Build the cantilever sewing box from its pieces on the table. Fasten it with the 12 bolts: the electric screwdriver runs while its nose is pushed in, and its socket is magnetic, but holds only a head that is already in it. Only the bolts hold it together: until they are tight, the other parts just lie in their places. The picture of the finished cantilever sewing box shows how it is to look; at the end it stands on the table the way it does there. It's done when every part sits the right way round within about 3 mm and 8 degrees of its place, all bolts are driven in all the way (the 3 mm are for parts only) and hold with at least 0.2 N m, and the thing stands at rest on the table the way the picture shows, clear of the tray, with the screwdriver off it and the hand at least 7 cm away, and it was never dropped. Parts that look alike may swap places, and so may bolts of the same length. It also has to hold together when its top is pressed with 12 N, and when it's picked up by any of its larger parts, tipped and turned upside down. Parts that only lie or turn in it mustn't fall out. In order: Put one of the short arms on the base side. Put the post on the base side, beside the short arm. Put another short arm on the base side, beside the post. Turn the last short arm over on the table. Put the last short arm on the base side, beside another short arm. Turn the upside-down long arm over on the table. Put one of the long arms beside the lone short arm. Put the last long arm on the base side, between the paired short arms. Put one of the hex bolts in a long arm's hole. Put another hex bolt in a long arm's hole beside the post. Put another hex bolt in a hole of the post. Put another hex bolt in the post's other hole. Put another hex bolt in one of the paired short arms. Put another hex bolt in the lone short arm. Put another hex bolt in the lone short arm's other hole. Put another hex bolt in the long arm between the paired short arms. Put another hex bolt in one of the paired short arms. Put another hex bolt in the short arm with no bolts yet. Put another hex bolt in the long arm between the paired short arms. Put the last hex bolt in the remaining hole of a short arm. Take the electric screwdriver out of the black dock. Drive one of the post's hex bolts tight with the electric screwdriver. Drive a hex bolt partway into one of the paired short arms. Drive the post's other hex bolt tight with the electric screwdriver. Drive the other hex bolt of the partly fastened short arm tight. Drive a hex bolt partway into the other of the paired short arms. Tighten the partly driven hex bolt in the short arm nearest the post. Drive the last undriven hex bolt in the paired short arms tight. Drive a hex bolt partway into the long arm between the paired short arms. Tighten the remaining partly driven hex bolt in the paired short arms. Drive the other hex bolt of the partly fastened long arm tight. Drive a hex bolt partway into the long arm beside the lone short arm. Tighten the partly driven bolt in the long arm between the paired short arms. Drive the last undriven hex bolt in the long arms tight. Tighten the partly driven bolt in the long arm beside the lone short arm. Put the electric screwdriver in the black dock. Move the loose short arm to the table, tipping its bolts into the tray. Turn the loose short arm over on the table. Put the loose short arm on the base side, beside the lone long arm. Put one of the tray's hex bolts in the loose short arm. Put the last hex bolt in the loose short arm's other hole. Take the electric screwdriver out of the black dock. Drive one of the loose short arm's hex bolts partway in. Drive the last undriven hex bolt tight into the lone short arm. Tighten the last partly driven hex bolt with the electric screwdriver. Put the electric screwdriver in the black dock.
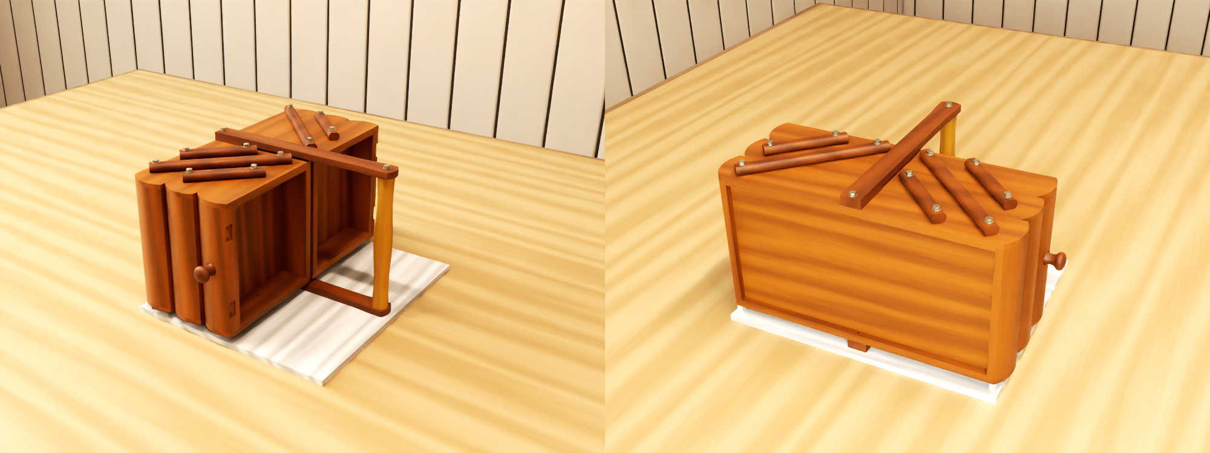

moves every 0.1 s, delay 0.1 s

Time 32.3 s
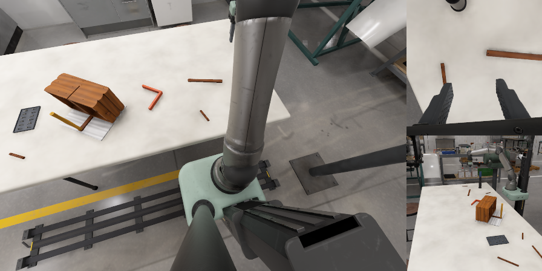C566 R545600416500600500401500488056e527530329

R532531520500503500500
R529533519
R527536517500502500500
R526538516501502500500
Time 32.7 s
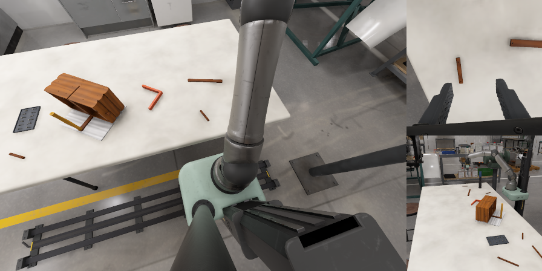C566 R558615425500600499400500492056e533539340

R522537514501502499500
R517536512
R514534509500501500500
R511530506
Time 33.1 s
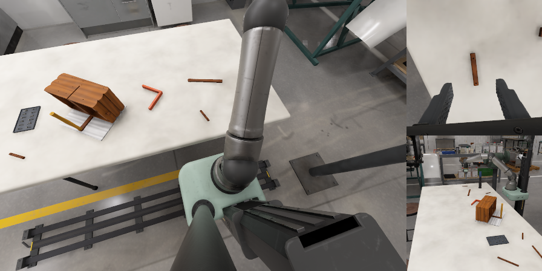C566 R566631430500600499400500494056e538549348

R507526504
R503522503
R501517502
R499511500
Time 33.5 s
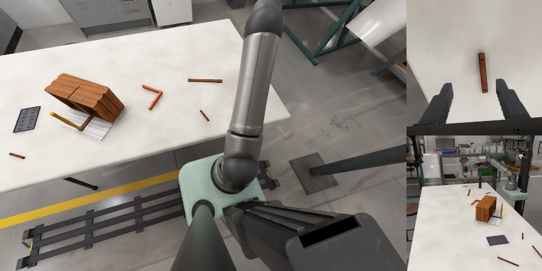C566 R568640431500600499400500494056e539553351

R499506500
hold
hold
hold
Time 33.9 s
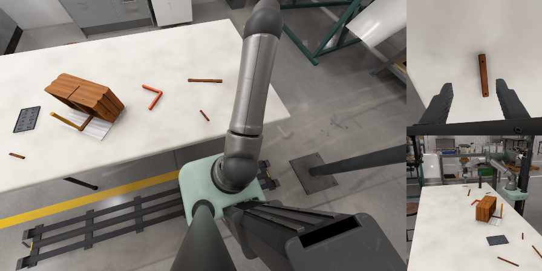C566 R568642432500600500400500494056e539554352

R500500500500501500500
hold
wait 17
R500500500500500500466
R497504501497499500500
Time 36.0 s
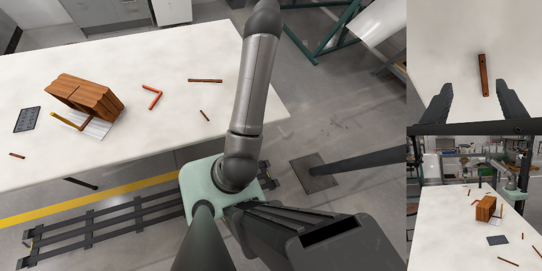C566 R568642432500600499400500495035e539554352

R493510503493498499500
R490517504492498499500
R491521503492499499500
R495521502494499500500
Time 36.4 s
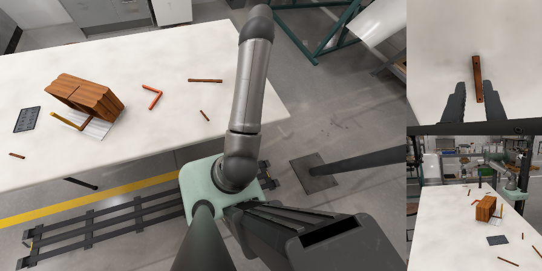C566 R564650433502599487400501492022e538563358

R498520501
R500515499
R500510499
R500505500
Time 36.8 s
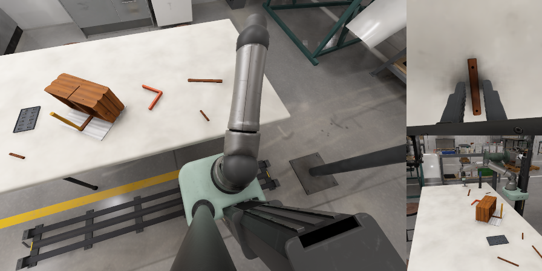C566 R564656433501599486400500492022e538567360

hold
hold
R500500500
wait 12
R500500500500500500497
R500500500500500500509
R500500500500500500497
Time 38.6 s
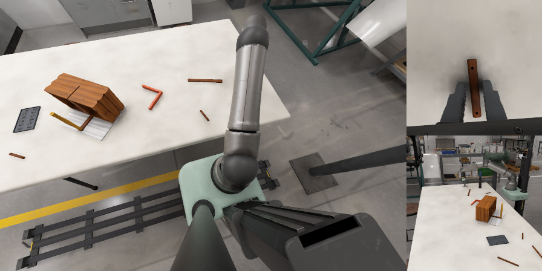C566 R564656433501599486400500492021e538567360

hold
R500500500500500500497
hold
R500500500500500500497
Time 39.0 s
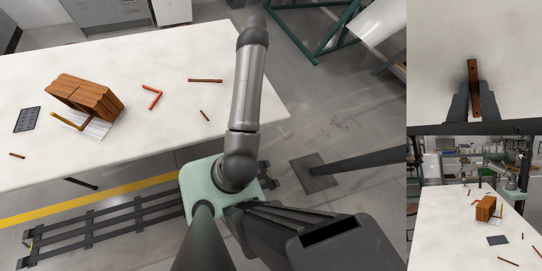C566 R564656433501599486400500492013e538567360

hold
hold
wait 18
R500498500
R500492500
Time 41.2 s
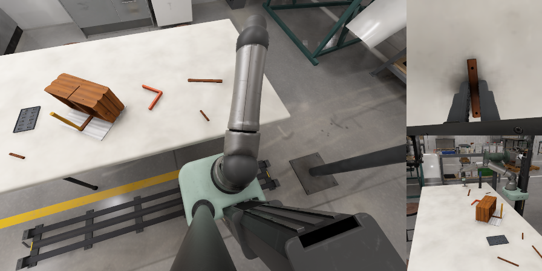C566 R564656433501599486400500492011e538567360

R499485500
R496479498500501500500
R490477495500502500500
R479476490500504500500
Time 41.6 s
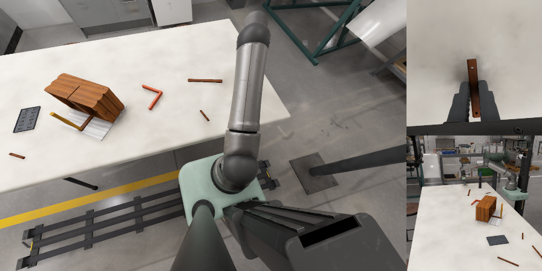C566 R563649432501599487400500493011e537562357

R468477487499506500500e477475487
R461477485499507500500
R457479483500507500500
R456482481500508500500
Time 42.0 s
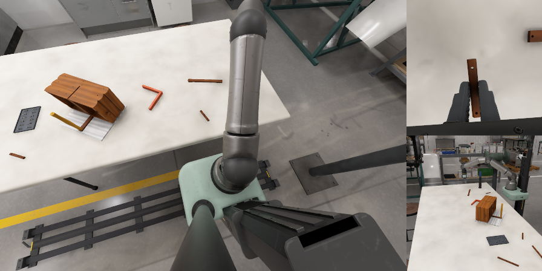C566 R546638425500599486400500503011e526551350

R456485481499508500500
R456486480499508500500
R455485480500508500500
R455487480500508500500
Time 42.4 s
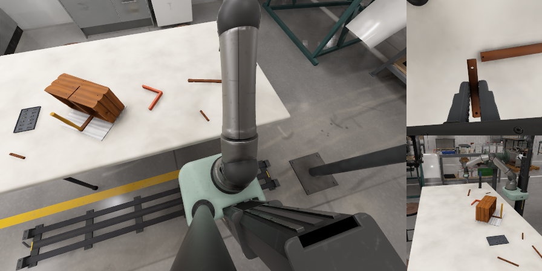C566 R529632418499599486401501514011e517541341

R455489481500508500500
R456489480499508500500
R457488480499508500500
R457489481500509501500
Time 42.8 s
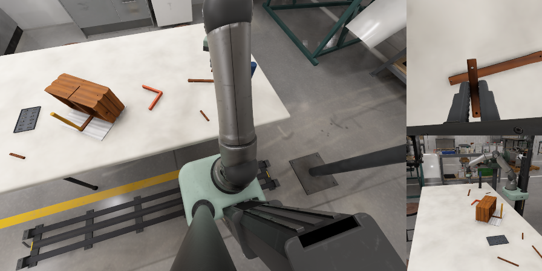C566 R507626408497599486404501528011e510535332

R456489480500509501500
R456490480500508500500
R455490481500508500500
R454490480500508500500
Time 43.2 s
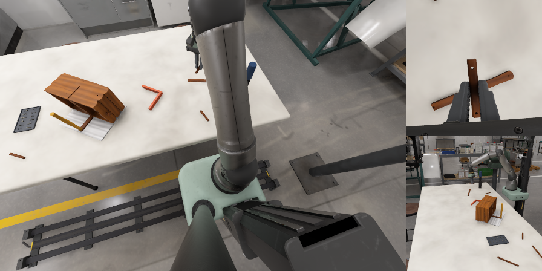C566 R490622400495599487408501539011e504530323

R454490480500508500500
R454491481499508500500
R454491482499509500500
R454492481500509501500e485500486
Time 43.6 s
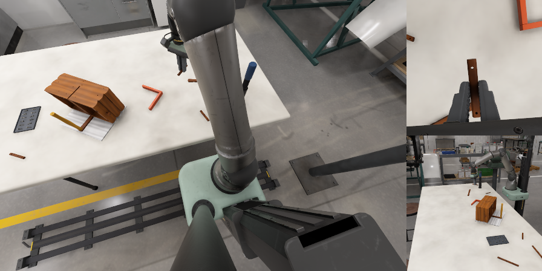C566 R469618391494599488414501550011e498529317

R454493480500508501500
R455494481500508500500
R456494481500508500500
R456493480500508500500
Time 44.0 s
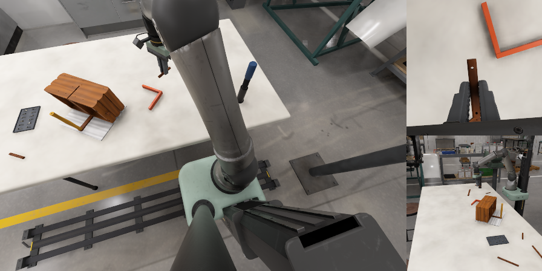C566 R447614382492599489422501562011e492529312

R456493480500509500500
R455494481500509500500
R454494481500508501500
R454494481500508501500
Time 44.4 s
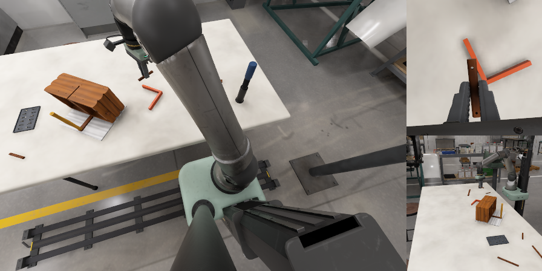C566 R427611373491599490431501572011e485531308

R455493480500508500500
R455495480500508500500
R455497481500509500500
R454498481500509500500
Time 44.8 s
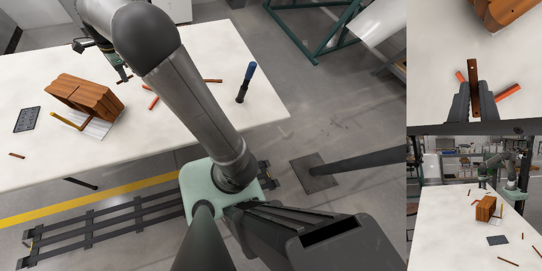C566 R407609364490599491441501581011e476536306

R453497481500508501500
R455497481500508501500
R459498482500507500500
R464501485500506500500
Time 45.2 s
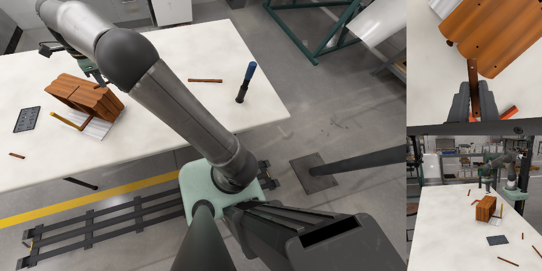C566 R390608357489599492450501587011e465544304

R469502487500506501500
R474504489500505501500
R480506491500504500500
R489509495
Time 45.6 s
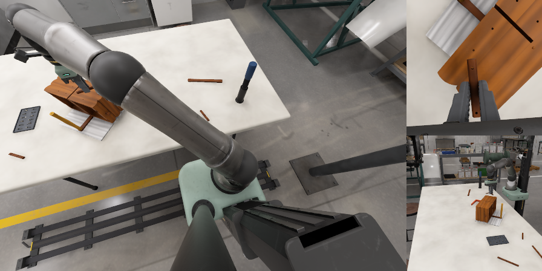C566 R377609351488599493457501590011e458552304

R496509499
R499506500
hold
hold
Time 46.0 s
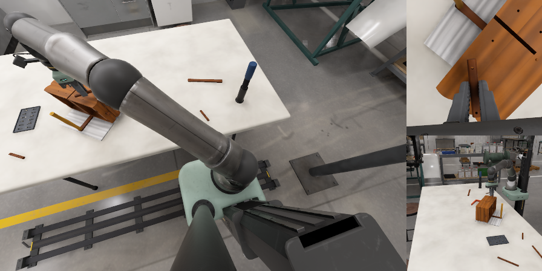C566 R375612350488599494458501591011e457553304

hold
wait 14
R500501500
R500502500
R500504500
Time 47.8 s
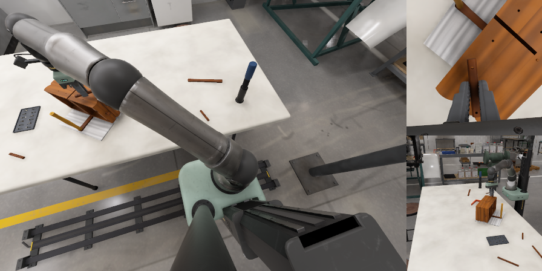C566 R375613350488599494458501591011e457553304

R500505500501500500500
R500504500
R499504500
R499504500
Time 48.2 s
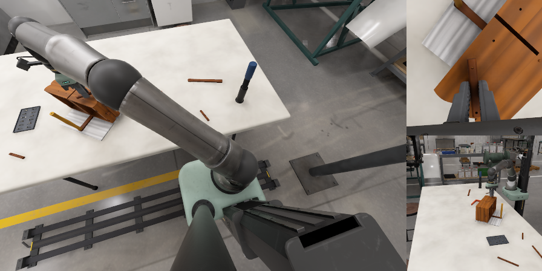C566 R375615350488599494458500591011e457553304

R499504500
R500502500
R500502500
R500502500
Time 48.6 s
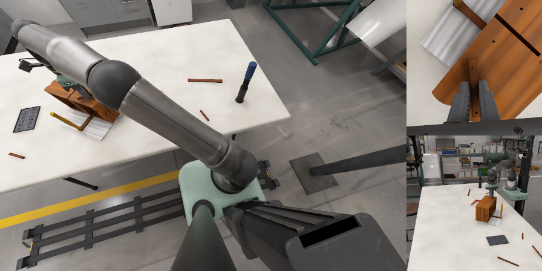C566 R374616350488599494458500591011e457553304

R500502500
R500502500
hold
R500501500
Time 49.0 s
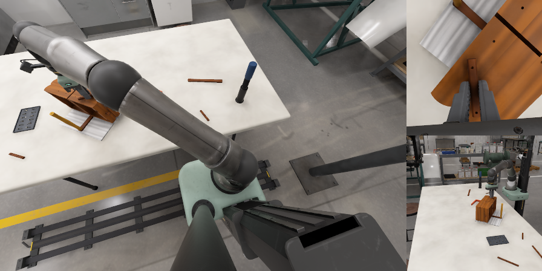C566 R374617350488599494458500591011e457553304

hold
hold
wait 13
R500501500
R500502500e499503497
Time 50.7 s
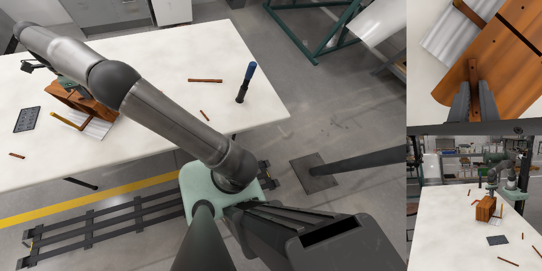C566 R375617351488599494458500591011e457553304

R500503500
hold
hold
hold
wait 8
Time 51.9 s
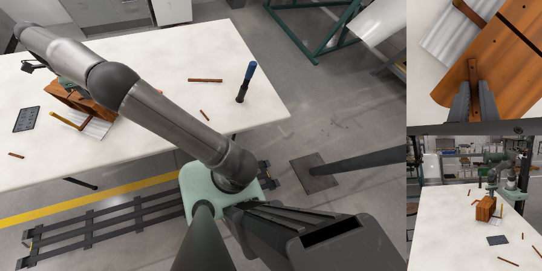C566 R375617351488599494458500591011e456554303

hold
hold
hold
hold
R500500500500500500507
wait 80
R500499500
R500495499
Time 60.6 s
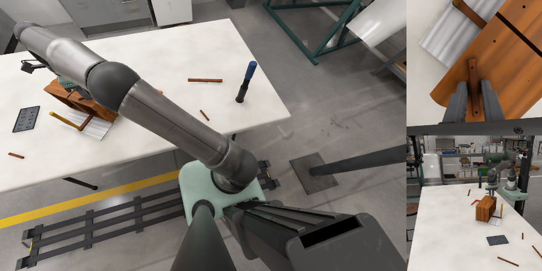C566 R375617351488599494458500591018e456554303

R500489499
R500485500
R500483501
R500483500
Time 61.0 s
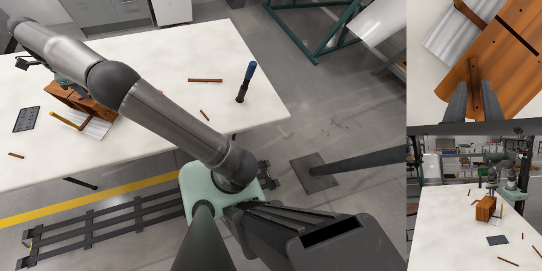C566 R375611350488599494458500591018e457553303

R500484500
R500487500
R501490500
hold
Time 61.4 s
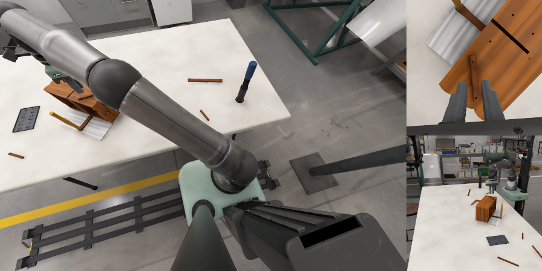C566 R375605350488599494458500591018e457553304

R500499500
hold
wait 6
B500503500
B500512500
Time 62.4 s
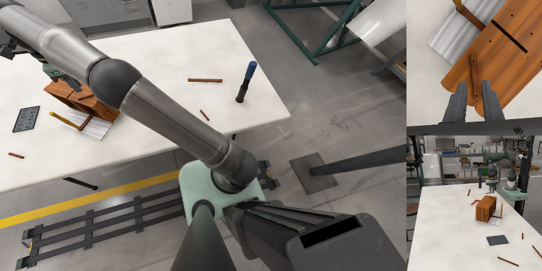C566 R375605350488599494458500591018e457553304

B500524500
B500536500
B501546500
B501554501
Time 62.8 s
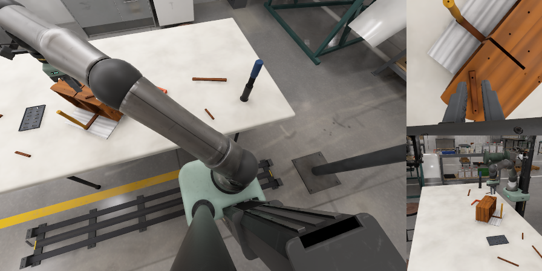C566 R375605350488599494458500591018e454553303

R499500500 B500560501
B500563500
B501564500
B501563500
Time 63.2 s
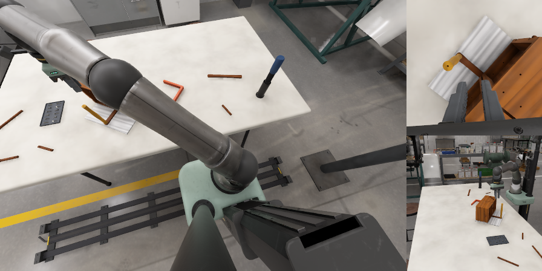C566 R375605350488599494458500591018e454553303

B500560500
B500554500
B501546501
B501536501
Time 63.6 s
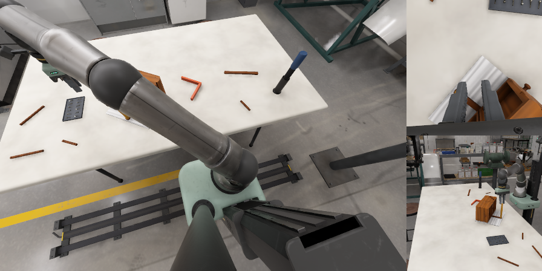C566 R375605350488599494458500591018e457553304

B500526500
B500514500
hold
hold
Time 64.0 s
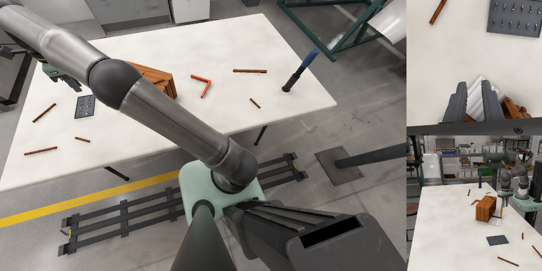C566 R375605350488599494458500591018e457553304

hold
hold
hold
hold
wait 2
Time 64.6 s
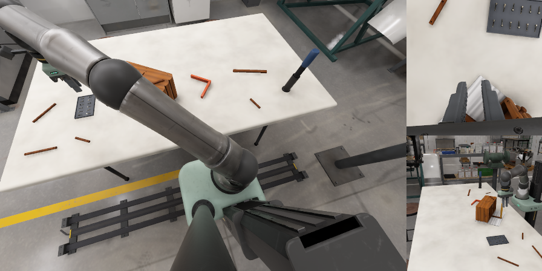C566 R375604350488599494458500591018e457553304

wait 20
R500500500500500500538
R505500503
R513500506500501500500
R522500510500502500500
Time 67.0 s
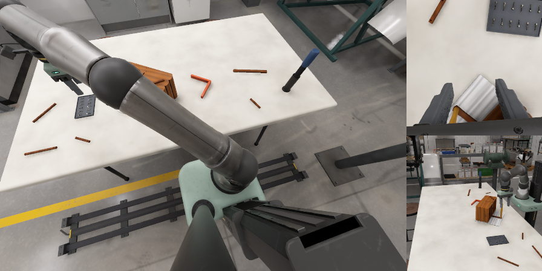C566 R377605352488599494459500591056e459551304

R528499513500502499500
R536499516500503499500
R542499519501503499500
R546499522501503499500
